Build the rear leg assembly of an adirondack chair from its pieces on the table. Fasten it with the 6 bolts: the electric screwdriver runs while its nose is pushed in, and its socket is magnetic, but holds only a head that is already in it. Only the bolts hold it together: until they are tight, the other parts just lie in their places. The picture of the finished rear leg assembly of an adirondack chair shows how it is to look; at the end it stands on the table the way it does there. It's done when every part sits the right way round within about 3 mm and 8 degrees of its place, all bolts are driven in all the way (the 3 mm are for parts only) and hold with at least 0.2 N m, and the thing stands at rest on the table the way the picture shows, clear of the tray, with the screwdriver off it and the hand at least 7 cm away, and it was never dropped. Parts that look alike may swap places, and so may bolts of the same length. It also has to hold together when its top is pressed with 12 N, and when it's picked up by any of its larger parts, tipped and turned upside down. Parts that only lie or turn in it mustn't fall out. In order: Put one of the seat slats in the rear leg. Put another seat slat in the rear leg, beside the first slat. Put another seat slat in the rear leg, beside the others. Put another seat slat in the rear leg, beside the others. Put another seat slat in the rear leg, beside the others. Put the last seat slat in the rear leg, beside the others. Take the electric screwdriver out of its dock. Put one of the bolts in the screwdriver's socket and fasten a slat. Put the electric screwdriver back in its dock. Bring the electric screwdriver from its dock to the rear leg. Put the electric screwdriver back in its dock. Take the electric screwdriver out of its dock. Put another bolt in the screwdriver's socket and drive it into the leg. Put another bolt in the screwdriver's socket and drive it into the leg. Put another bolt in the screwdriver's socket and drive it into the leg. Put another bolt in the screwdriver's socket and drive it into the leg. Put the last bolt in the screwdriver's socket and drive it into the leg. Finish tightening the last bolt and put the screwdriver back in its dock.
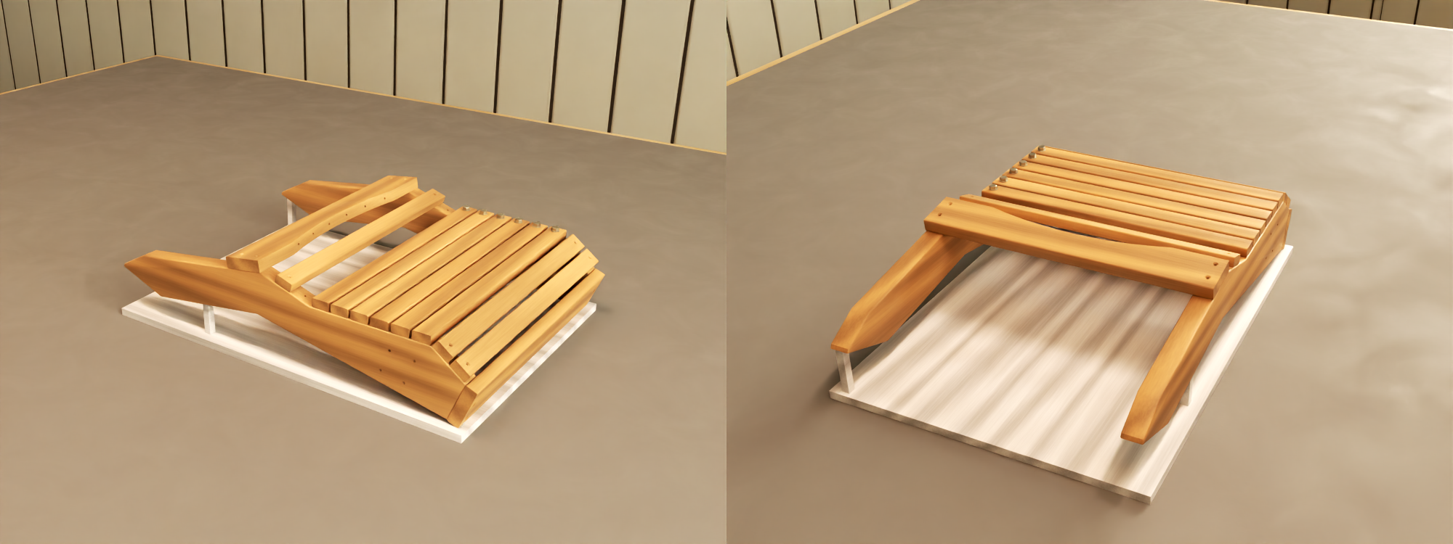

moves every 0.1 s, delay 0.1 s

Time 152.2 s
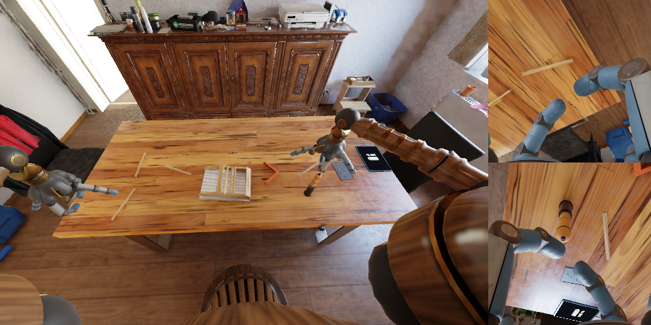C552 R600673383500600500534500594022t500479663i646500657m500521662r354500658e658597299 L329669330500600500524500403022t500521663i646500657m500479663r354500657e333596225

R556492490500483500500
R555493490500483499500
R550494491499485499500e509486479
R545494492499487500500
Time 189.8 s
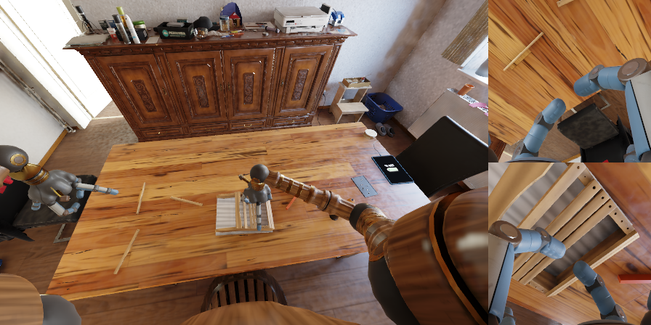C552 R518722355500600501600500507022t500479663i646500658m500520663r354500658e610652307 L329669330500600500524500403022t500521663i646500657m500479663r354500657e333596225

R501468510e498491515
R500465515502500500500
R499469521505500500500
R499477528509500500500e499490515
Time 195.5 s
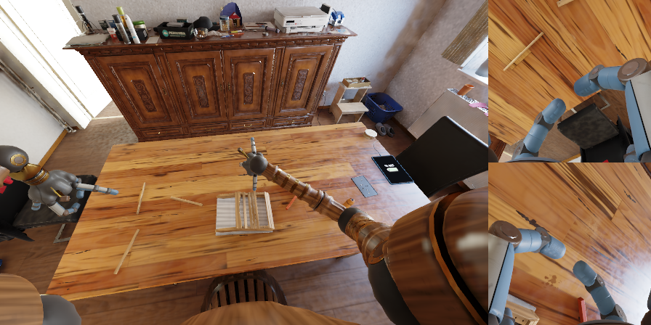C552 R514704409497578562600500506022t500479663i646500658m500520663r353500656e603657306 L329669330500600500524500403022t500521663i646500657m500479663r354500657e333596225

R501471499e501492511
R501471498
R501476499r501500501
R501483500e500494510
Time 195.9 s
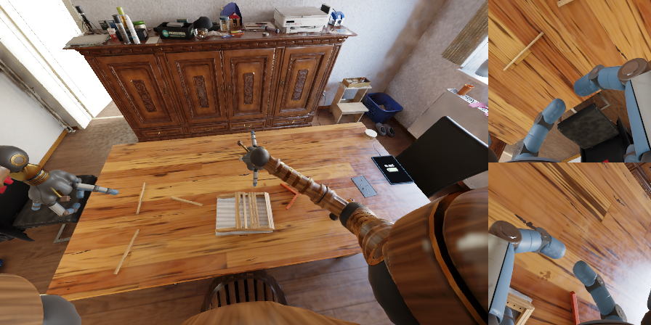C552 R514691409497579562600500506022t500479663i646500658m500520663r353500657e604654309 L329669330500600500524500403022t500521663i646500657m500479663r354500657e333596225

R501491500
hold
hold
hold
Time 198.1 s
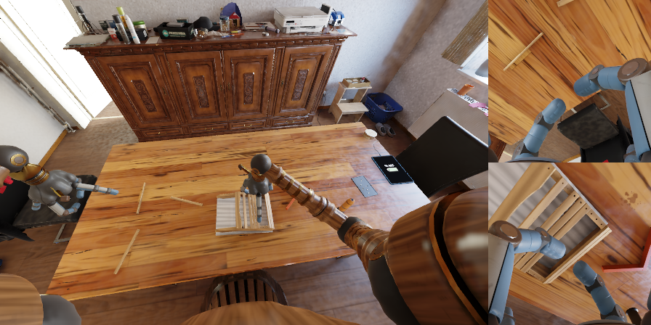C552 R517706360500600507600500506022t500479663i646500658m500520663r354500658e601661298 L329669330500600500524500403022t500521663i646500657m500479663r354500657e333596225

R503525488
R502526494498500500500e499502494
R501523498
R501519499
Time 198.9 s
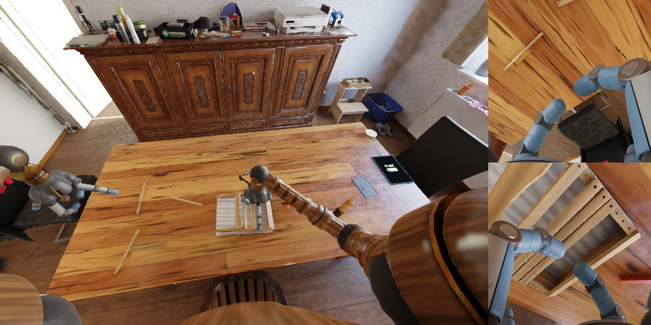C552 R518723355501600500600499507022t500479663i646500658m500520663r354500658e600664292 L329669330500600500524500403022t500521663i646500657m500479663r354500657e333596225

hold
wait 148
R503496499 L503503497500498500500
R507491500500498500500 L505509495500495500500
R513483501500496500500e511493507 L510518491500491500500
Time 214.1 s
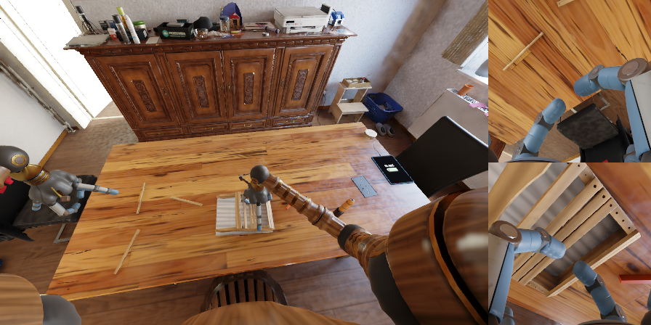C552 R518722355501600501600499507022t500479663i646500658m500520663r354500658e601664292 L330670329500600500526500403022t500521663i646500657m500479663r354500657e334598225

R518476501500494500500 L514527487500487500500
R524469503500491500500 L516535484500483500500
R528464503500490500500e524484510 L518541482500480500500e514530486
R534462505499489500500 L518542481500479501500
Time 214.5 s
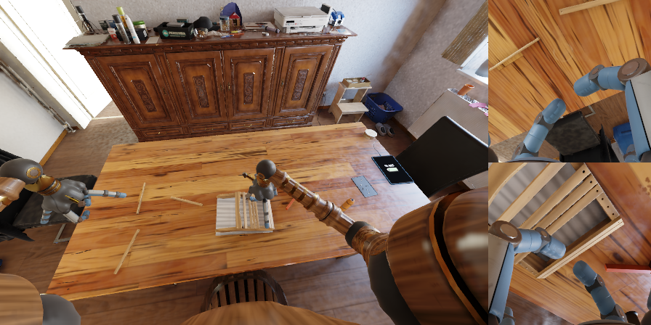C552 R525713356501600501599499516022t500479663i646500658m500520663r354500658e608660294 L335681325500600500543500410022t500521663i646500657m500479663r354500657e337606220

R538463506499487500500 L518541482500479501500
R540463506499486500500e531475506 L519540483501479500500
R541464506499485500500 L520542483500479500500
R543465507499485500500 L520543482500479500500e521530488
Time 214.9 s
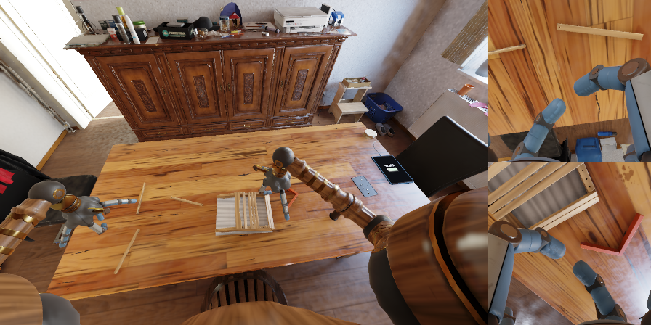C552 R541696359500600501594499535022t500479663i646500658m500520663r354500658e621651297 L342700317500600500570500429022t500521663i646500657m500479663r354500657e345620213

R544466507499484500500 L520544483500479500500e512516490
R546470508500484500500 L519543483500479500500e501499494
R549475510500483499500 L518542482500479500500e495490497
R551483509499482499500 L516538483500481500500e494490500
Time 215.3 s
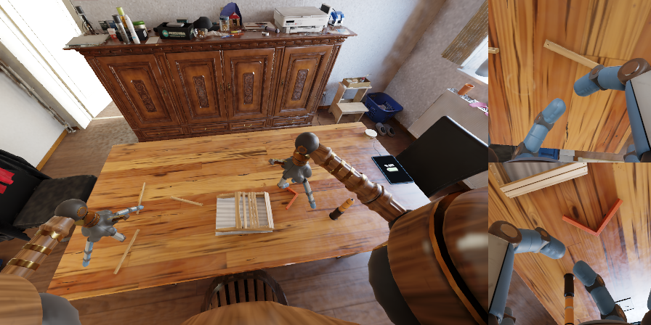C552 R559681362500600501582499557022t500479663i646500658m500520663r354500658e635638296 L351720310500600500590500455022t500521663i646500657m500479663r354500657e350627209

R553489508499481500500 L514533485500483500500e494492503
R555492507500481500500 L511524489501488500500e493492505
R556493507500481500500 L508515493501493500500e492491506
R555493508500480500500 L503507496500496500500
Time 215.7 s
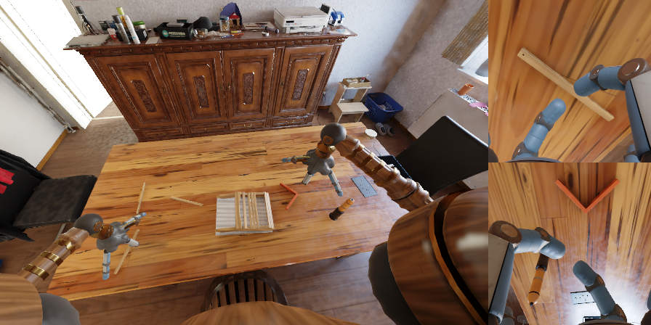C552 R583676366500600501562499578022t500479663i646500658m500520663r354500658e649626289 L357736304500600500598500480022t500521663i646500657m500479663r354500657e348623209

R554493508500480500500e519473484 Le498497503
R555493508500480500500
R556493508500480500500 L500499499
R555493508500481500500e513477489
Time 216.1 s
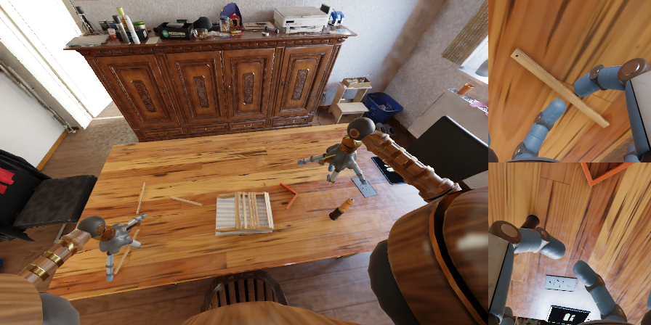C552 R607673371500600500535500594022t500479663i646500658m500520663r354500658e658614281 L357738303500600500599500483022t500521663i646500657m500479663r354500657e346622211

R553492508501481499500
R548493507501482499500
R541494506501485499500e507483497
R530494505500489499500
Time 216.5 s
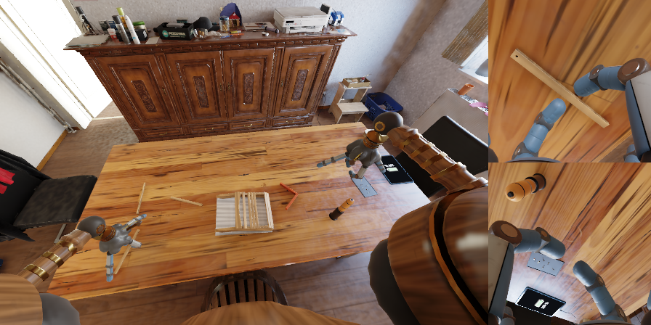C552 R630670375500600500506500600022t500479663i646500658m500520663r354500658e662605276 L357738303500600500599500483022t500521663i646500657m500479663r354500657e346622211

R519496502500493499500
R509498500
hold
R500499499501500500500
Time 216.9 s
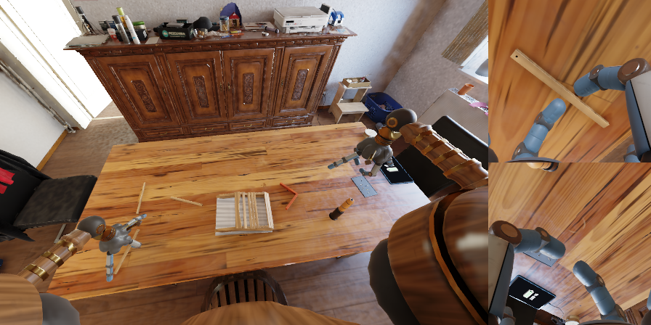C552 R639669376500600500494500600022t500479663i646500658m500520663r354500658e664601275 L357738303500600500599500483022t500521663i646500657m500479663r354500657e346622210

hold
R500499499500500500500
hold
hold
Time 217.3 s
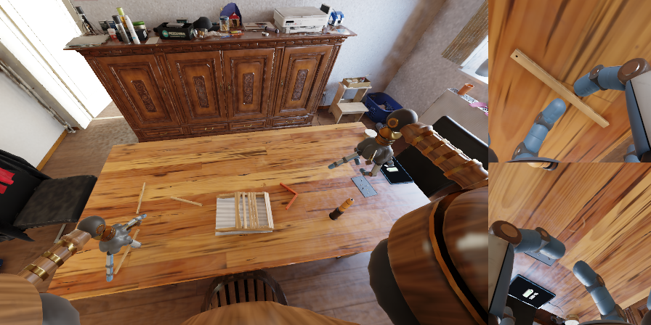C552 R640669376500600500494500600022t500479663i646500658m500520663r354500658e664601275 L357737303500600500599500483022t500521663i646500657m500479663r354500657e346622211

hold
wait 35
L497502498e497496503
L494505497e494492505
L490509494e492489507
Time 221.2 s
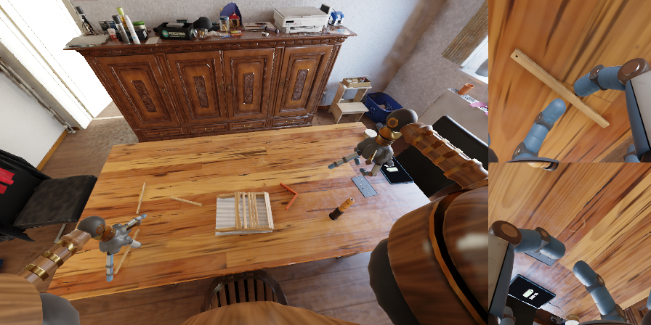C552 R640669376500600500494500600022t500479663i646500658m500520663r354500658e664601275 L357738303500600500599500483022t500521663i646500657m500479663r354500657e345621211

L487512493
L487513493e499499501
L491514493
L494511494
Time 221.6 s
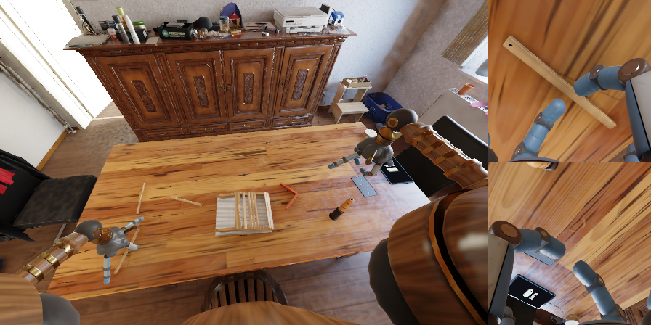C552 R640669376500600500494500600022t500479663i646500658m500520663r354500658e664601275 L352743301500600500599500483022t500521663i646500657m500479663r354500657e344618212

L498508497
L500506499
L501504499
hold
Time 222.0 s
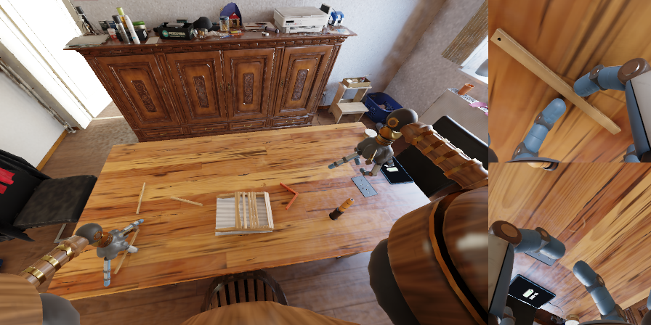C552 R640668376500600500494500600022t500479663i646500658m500520663r354500658e664601275 L350747300500600500599500483022t500521663i646500657m500479663r354500657e344620213

hold
Lt500498500m500502500
Lt500495500m500505500
Lm500505500
Lt500495500m500505500
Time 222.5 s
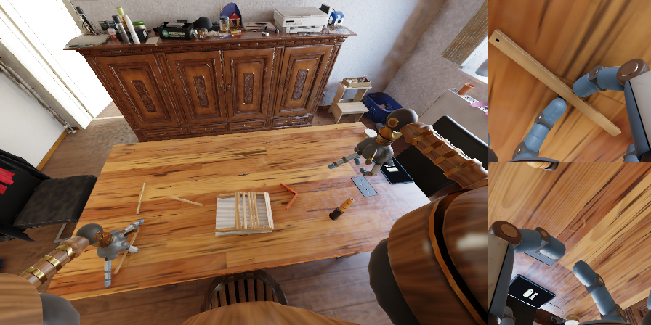C552 R640669376500600500494500600022t500479663i646500658m500520663r354500658e664601275 L350748299500600500599500483018t500519663i646500657m500481663r354500657e345620212

Lt500498500m500502500
Lt500498499i498500502m500504498r502500502
Lt500497498i495500504m500506496r506500506
Li492500506r507500506
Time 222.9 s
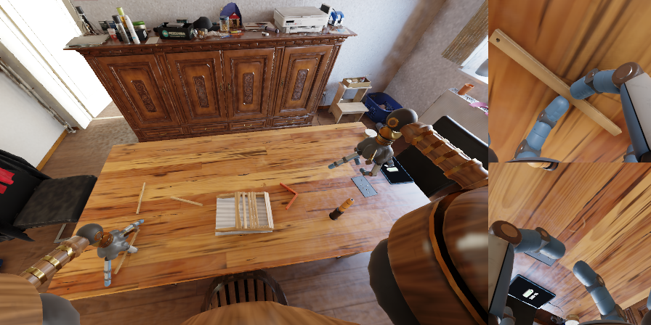C552 R640669376500600500494500600022t500479663i646500658m500520663r354500658e664601275 L350748299500600500599500483010t500515663i645500658m500485663r354500657e345620212

Li492500506m500504498r508500506
Li492500506r508500506
Li493500505r508500506
Li493500505r508500505
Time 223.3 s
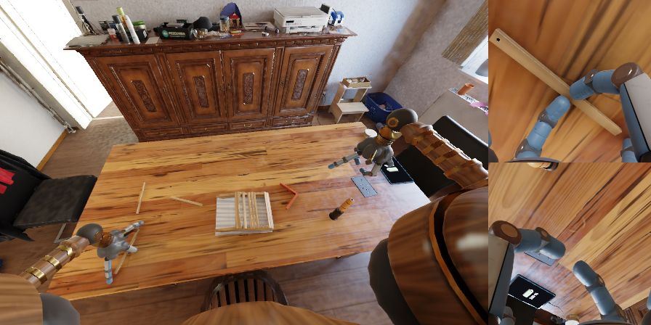C552 R640669376500600500494500600022t500479663i646500658m500520663r354500658e664601275 L350747299500600500599500483008t500514662i636500665m500487662r363500665e345620212

Li493500505r508500505
L499498499t500497498i493500505r508500505
L499496499i492500505r508500505
L500493499i492500505r508500505
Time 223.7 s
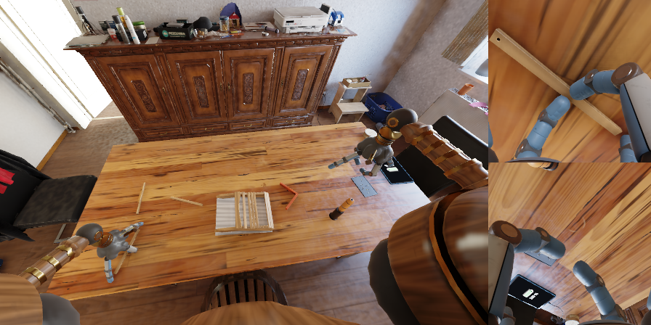C552 R640669376500600500494500600022t500479663i646500658m500520663r354500658e664601275 L350747299500600500599500483008t500514662i632500668m500487662r369500669e344620212

L501490499i492500505
L500492500i494500503r504500502
Li496500502
L500499499r502500501
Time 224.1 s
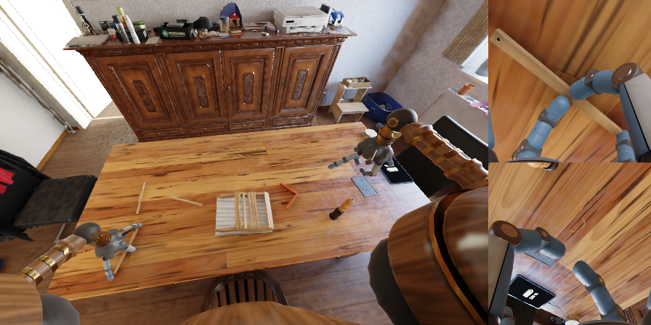C552 R640669376500600500494500600022t500479663i646500658m500520663r354500658e664601275 L350744299500600500599500483007t500514662i623500674m500487662r377500674e344618211

hold
hold
Lr501500500
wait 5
L502496500
L506491501
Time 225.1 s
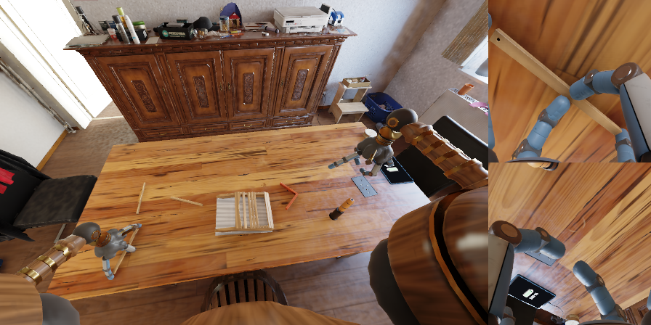C552 R640669376500600500494500600022t500479663i646500658m500520663r354500658e664601275 L350743299500600500599500483007t500514662i621500674m500487662r379500674e344618211

L511483502m500504497e496492500
L515474504
L520467506500499500500
L524463506
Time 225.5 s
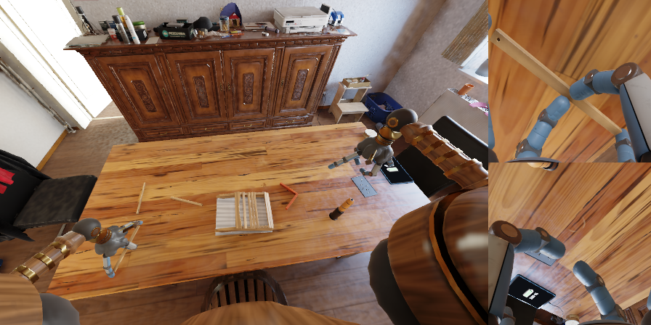C552 R640669376500600500494500600022t500479663i646500658m500520663r354500658e664601275 L356734301499600500599501483007t500514662i621500674m500487662r379500674e343615211

L529464507500499501500e495491504
L534470509500499501500
L540480510500498500500
L544489511500498500500e502514519
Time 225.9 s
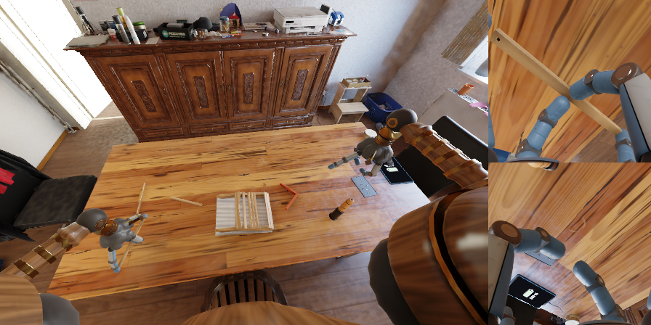C552 R640669376500600500494500600022t500479663i646500658m500520663r354500658e664601275 L369720305498600500599502485007t500514662i621500674m500487662r379500674e341612211

L546494513500498500500
L548497514500498500500
L549499513e509524530
L549499513500499501500
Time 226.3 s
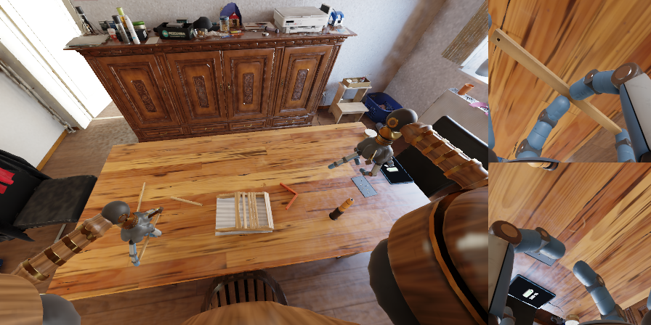C552 R640669376500600500494500600022t500479663i646500658m500520663r354500658e664601275 L390718311498600501599502489007t500514662i621500674m500487662r379500674e343620220

L549499514501498501500
L550499514501498501500e517527534
L550500513
L549500514501498500500
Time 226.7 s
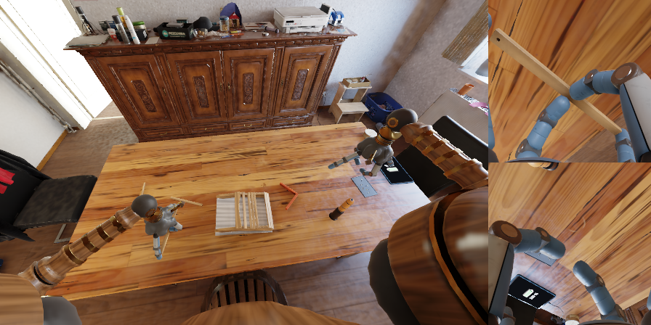C552 R640669376500600500494500600022t500479663i646500658m500520663r354500658e664601275 L415718318496600501600504491007t500514662i621500674m500487662r379500674e351635239

L549499513501498500500e525527536
L549499512501498501500
L548499513501498501500
L548499513e534523534
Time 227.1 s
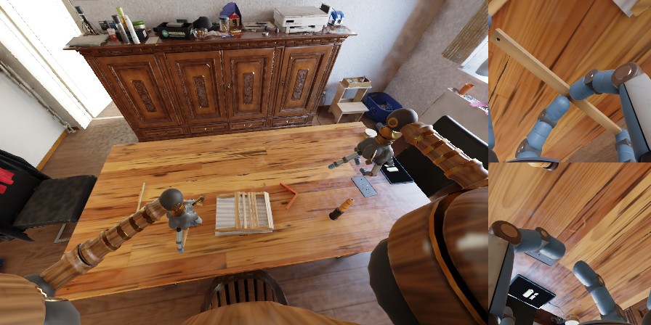C552 R639669376500600500494500600022t500479663i646500658m500520663r354500658e664601275 L434717324495600501600505495007t500514662i621500674m500487662r379500674e359644250

L548499514501499501500
L549500514501498501500e539521532
L549501513501498500500
L548500512501498500500e542518527
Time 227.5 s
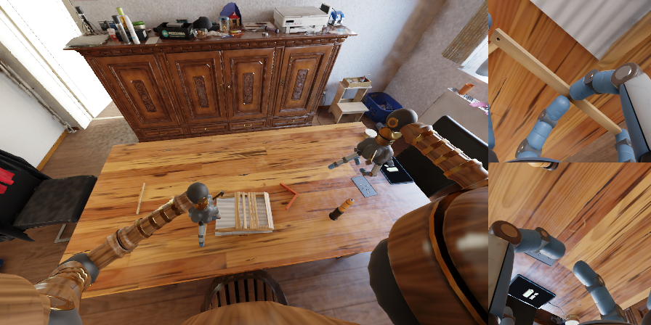C552 R639669376500600500494500600022t500479663i646500658m500520663r354500658e664601275 L458717331494600501600506498007t500514662i621500674m500487662r379500674e380656267

L548500512502498500500
L548500512502498501500e543513526
L545500512e548515517
L542500512502499500500e554519503
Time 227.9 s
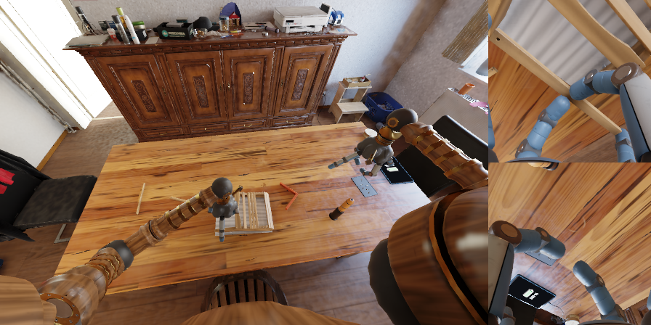C552 R639669376500600500494500600022t500479663i646500658m500520663r354500658e663601275 L477717337492600501600508501007t500514662i621500674m500487662r379500674e394661276

L540500511502499500500e552516501
L538500510502499500500
L536500510502499500500
R498499499 L536501511502499500500e525493527
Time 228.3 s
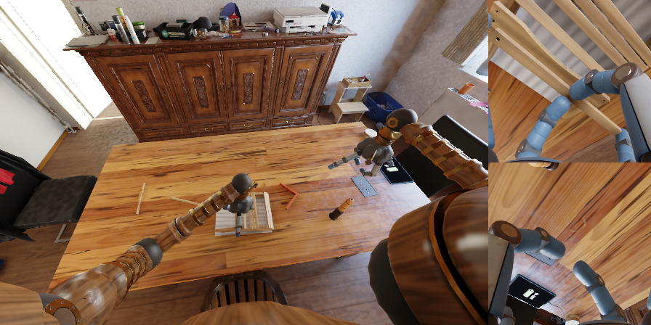C552 R639669376500600500494500600022t500479663i646500658m500520663r354500658e663601275 L496718342491600501600509503007t500514662i621500674m500487662r379500674e419667282

L538502512502499500500
L538503512502499499500e526488528
L536505511502499499500
L532505510502499499500
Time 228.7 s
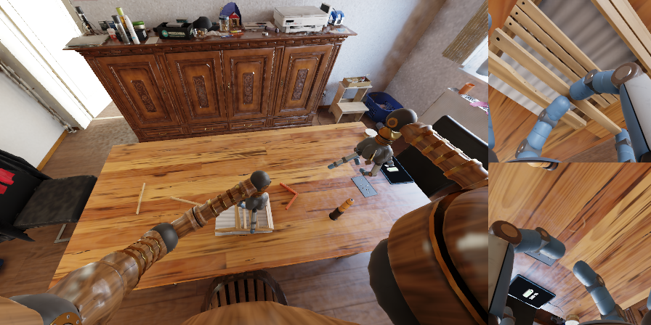C552 R639669376500600500494500600022t500479663i646500658m500520663r354500658e663601274 L511720347490599502599510505007t500514662i621500674m500487662r379500674e428663291

L523503507502499499500
L513501505
L504500502
hold
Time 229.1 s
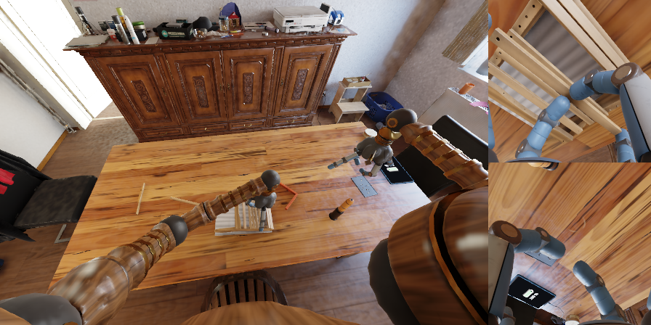C552 R638669376500600500494500600022t500479663i646500658m500520663r354500658e663601274 L520722349489599502599511506007t500514662i621500674m500487662r379500674e436660297

hold
hold
hold
hold
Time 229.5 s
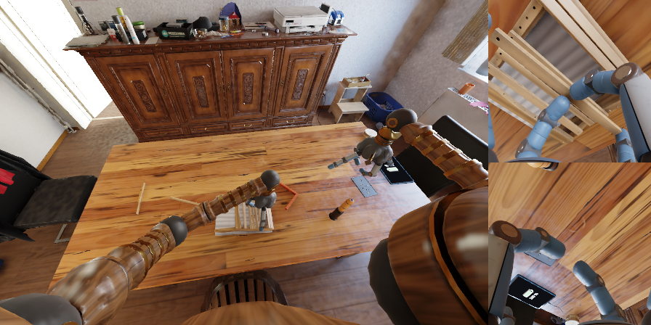C552 R639669376500600500494500600022t500479663i646500658m500520663r354500658e663601274 L520722349490599503599510506007t500514662i621500674m500487662r379500674e436660297

hold
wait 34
L499500499e500497506
L499503500
L498507500
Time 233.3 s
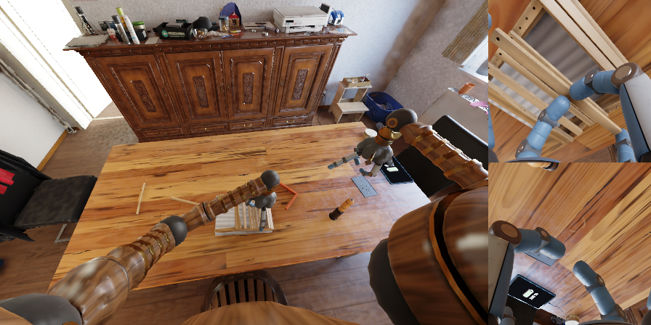C552 R639669376500600500494500600022t500479663i646500658m500520663r354500658e663601274 L520722349490599503599510506007t500514662i621500674m500487662r379500674e435660298

L498510500
L498511500500500501500
L499510499
L500508499
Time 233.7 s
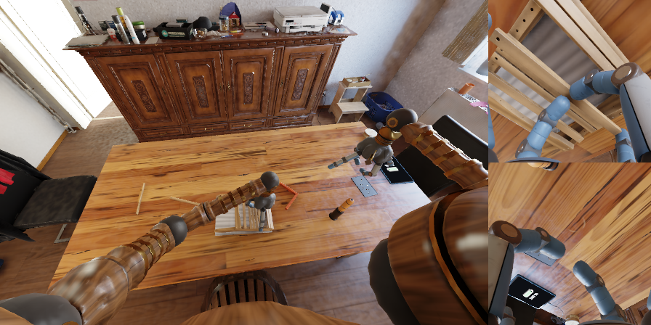C552 R639669376500600500494500600022t500479663i646500658m500520663r354500658e663601274 L520726350489599503599510506007t500514662i621500674m500487662r379500674e436660297

L499505499
L499502499
hold
hold
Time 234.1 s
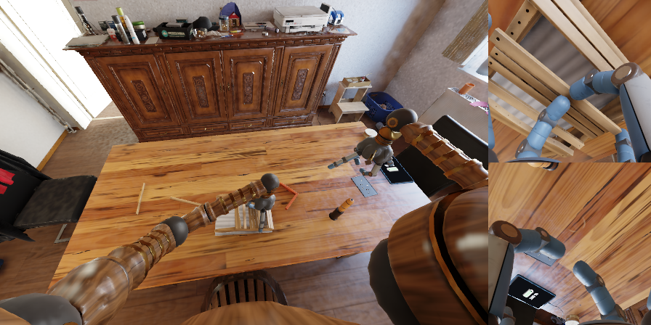C552 R639669376500600500494500600022t500479663i646500658m500520663r354500658e663601274 L520729350489599503599511506007t500514662i621500674m500487662r379500674e436661297

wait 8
L499500499
L499501499
L500501498
L500502498
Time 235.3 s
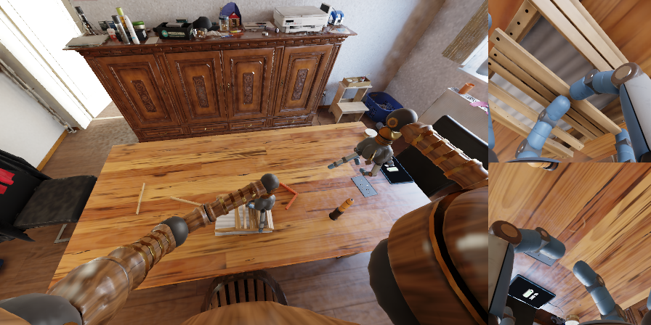C552 R639669376500600500494500600022t500479663i646500658m500520663r354500658e663601274 L520729350489599503599511506007t500514662i621500674m500487662r379500674e436661297

L500504499
L499504500
L499502500
L499501499
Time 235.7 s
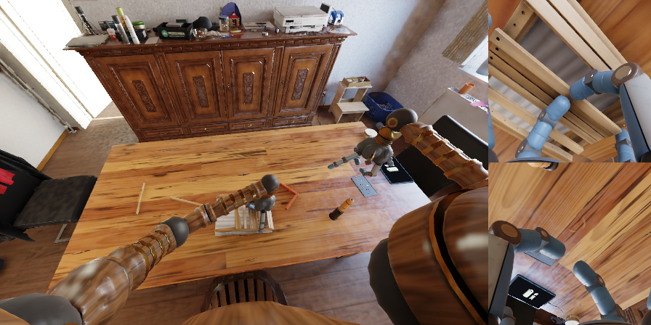C552 R639669376500600500494500600022t500479663i646500658m500520663r354500658e663601274 L520731350489599503599511506007t500514662i621500674m500487662r379500674e437661296

L499501498
hold
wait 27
L499499498
hold
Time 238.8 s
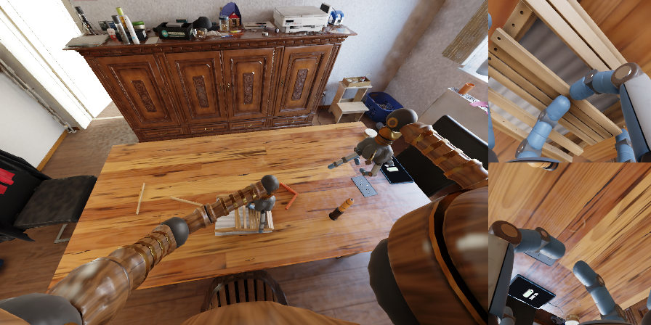C552 R639669376500600500494500600022t500479663i646500658m500520663r354500658e663601274 L520732350489599503599511506007t500514662i621500674m500487662r379500674e437661296

hold
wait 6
Lt500498499m500503498
Lt500499500m500501500
Lt500501500m500499500
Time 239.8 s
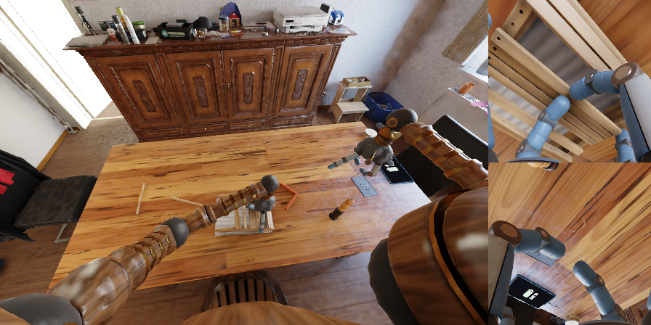C552 R639669376500600500494500600022t500479663i646500658m500520663r354500658e663601274 L520732350489599503599511506007t500514662i621500674m500487662r379500674e437661296

Lt500502500m500498500
Lt500503500m500497500
Lt500503500i510500494m500496500r490500494
Li517500489r485500491
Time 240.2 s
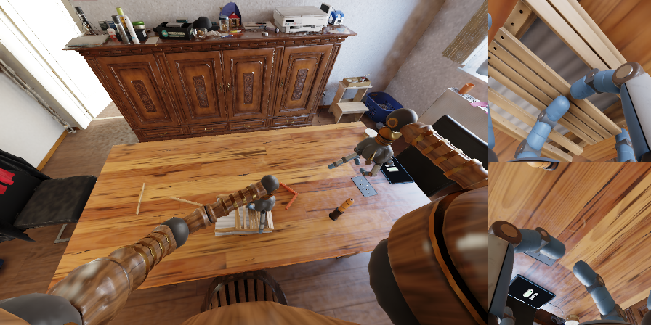C552 R639669376500600500494500600022t500479663i646500658m500520663r354500658e663601274 L520732350489599503599511506011t500515662i621500674m500485662r379500674e437661296

Lt500502500i519500488r484500490
Li515500490r488500492
Li508500493r490500492
L499498499i504500497r492500494
